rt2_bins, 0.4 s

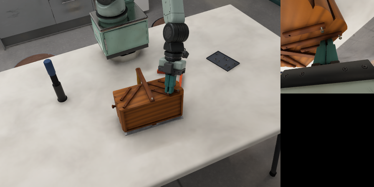R 556 13 173, 32 -28 -90, 77 63 8, 6. Camera 1240 -337 920, -67 22 -70, 39 92 -8

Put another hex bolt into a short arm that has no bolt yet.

0 128 128 128 128 128 128 198
